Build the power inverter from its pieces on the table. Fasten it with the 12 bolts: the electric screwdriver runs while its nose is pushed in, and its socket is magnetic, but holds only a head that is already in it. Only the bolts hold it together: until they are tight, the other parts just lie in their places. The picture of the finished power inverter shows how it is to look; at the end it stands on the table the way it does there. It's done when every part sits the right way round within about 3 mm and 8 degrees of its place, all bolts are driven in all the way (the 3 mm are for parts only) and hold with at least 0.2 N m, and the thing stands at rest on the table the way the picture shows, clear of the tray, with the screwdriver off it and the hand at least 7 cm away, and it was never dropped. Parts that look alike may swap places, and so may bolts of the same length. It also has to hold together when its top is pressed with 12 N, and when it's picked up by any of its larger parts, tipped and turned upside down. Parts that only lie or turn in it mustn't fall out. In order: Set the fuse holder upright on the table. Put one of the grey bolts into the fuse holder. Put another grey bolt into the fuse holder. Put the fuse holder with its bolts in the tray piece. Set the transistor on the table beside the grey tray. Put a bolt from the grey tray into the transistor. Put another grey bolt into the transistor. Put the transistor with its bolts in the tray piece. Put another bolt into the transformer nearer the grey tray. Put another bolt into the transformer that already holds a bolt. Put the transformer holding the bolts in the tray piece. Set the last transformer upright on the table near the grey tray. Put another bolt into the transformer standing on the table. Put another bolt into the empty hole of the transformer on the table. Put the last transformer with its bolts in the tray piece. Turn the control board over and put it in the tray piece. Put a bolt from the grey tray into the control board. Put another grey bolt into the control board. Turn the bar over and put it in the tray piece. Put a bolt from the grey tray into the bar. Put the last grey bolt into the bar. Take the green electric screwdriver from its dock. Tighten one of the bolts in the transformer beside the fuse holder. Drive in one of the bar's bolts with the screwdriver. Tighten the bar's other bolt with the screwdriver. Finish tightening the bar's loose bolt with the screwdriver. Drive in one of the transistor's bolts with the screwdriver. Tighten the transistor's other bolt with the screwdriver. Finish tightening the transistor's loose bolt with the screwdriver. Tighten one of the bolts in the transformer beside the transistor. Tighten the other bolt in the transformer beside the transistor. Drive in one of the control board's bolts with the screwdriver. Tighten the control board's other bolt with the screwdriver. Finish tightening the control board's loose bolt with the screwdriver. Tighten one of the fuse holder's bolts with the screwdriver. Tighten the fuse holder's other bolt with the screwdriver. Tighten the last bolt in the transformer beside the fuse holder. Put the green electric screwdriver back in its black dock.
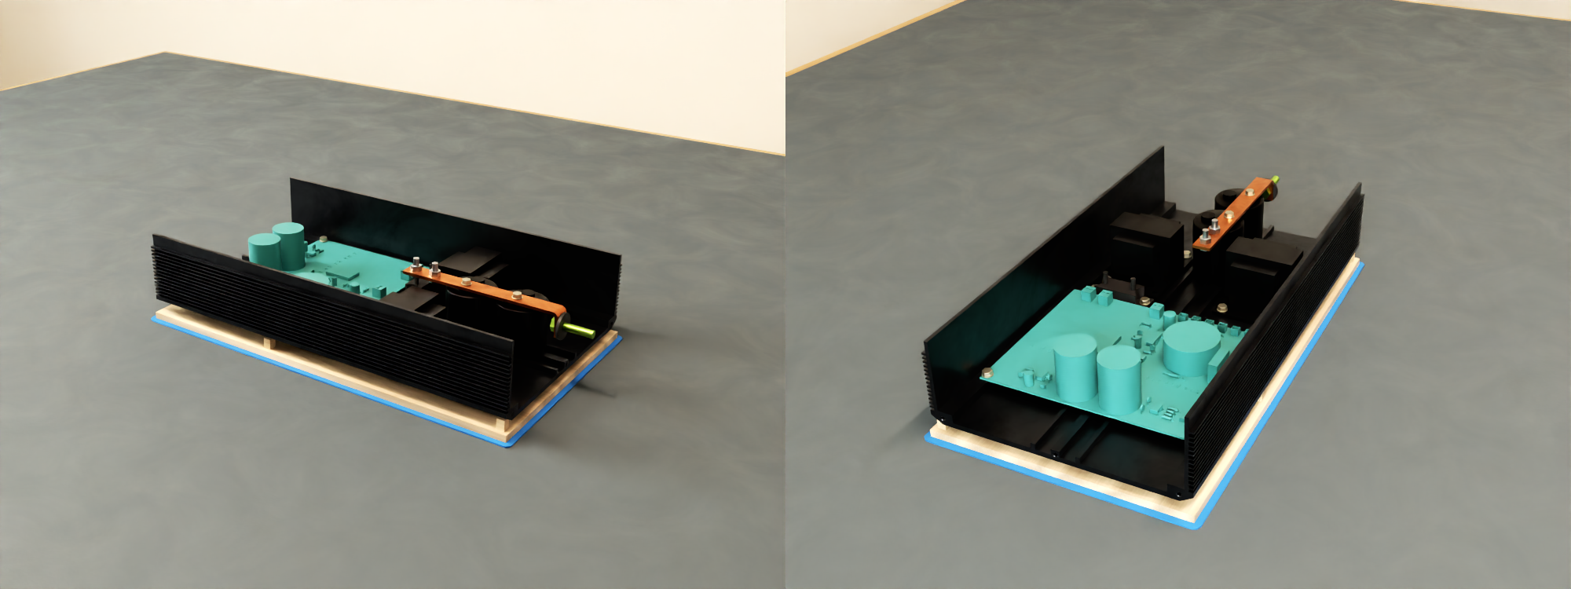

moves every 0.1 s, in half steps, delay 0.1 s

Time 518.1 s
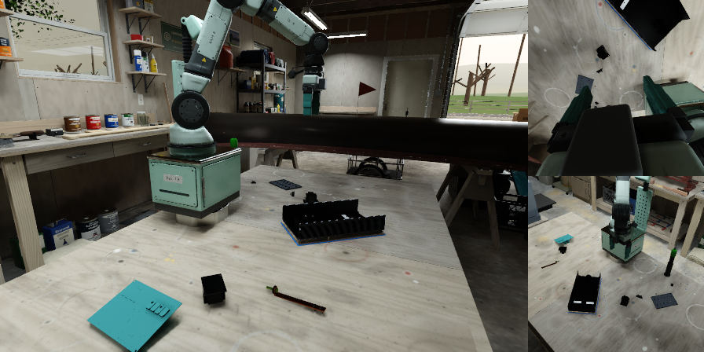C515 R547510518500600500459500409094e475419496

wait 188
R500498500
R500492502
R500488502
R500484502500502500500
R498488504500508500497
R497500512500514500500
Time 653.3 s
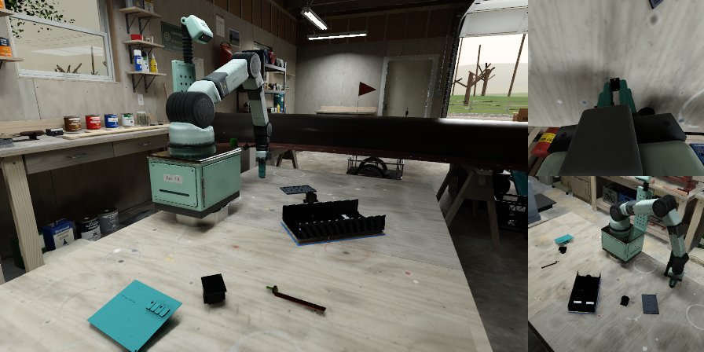C515 R505591600500600500475500403016e486465559

R570502494500552500500e531518491
R570504492500550500500
R568504493500548500500
R558508494500544500500
R546512495500536498500
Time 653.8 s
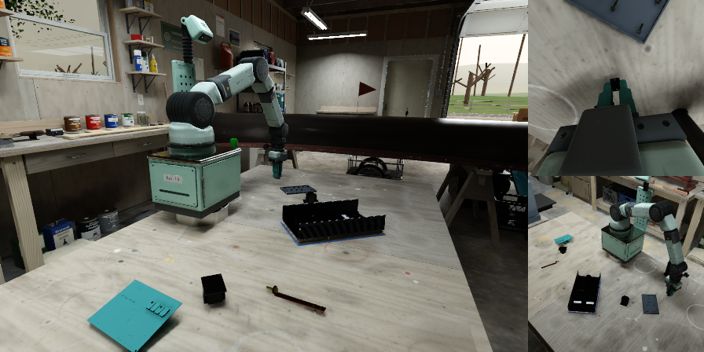C515 R524592599500600500433500425016e494471557

R534518498500526498500
R522520498500516500500
R512520497500510500500
R504514500
R502510500
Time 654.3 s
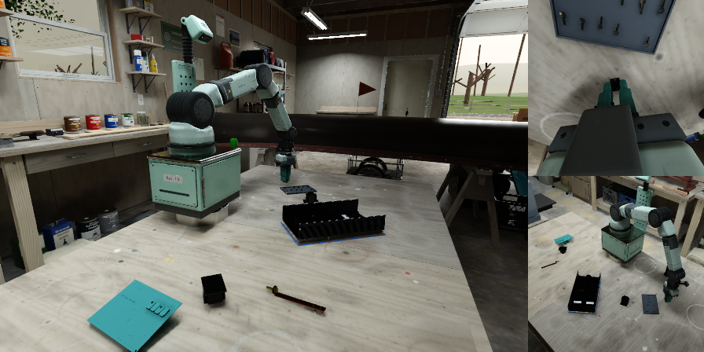C515 R531597598500600500420500439016e496476558

hold
hold
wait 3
R498502500
R498506500
R498508502
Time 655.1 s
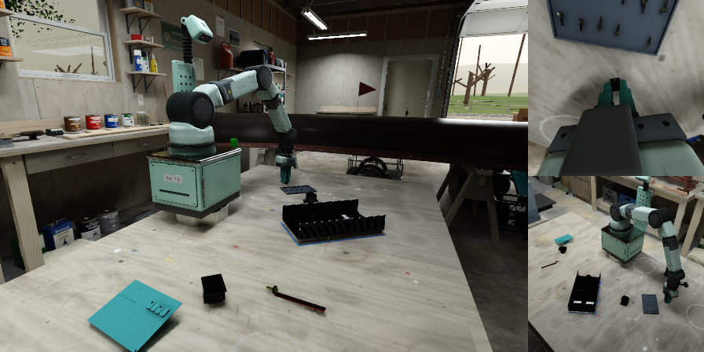C515 R531598598500600500421500439016e496477558

R500508502
hold
R500500500
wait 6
R500500500500500500515
R500500500500500500512
hold
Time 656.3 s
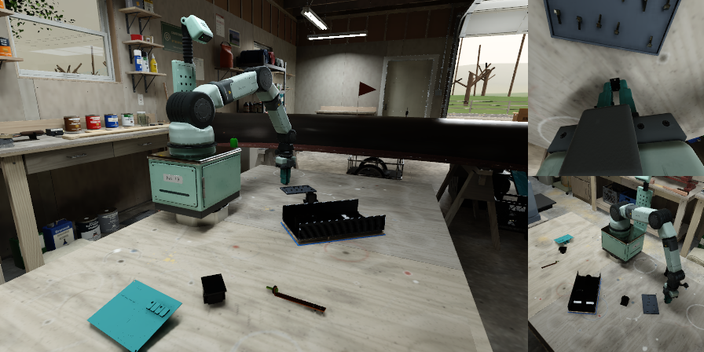C515 R531599598500600500421500439027e496478559

hold
hold
hold
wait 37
R502496500
R502488498
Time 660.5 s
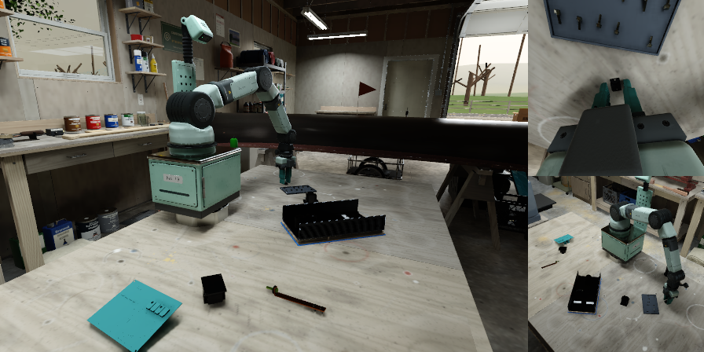C515 R531599598500600500421500439028e496478559

R502480498502500502500
R502472496504502504503
R503470488511502507500
R504470479517504510493
R506478467528506515500
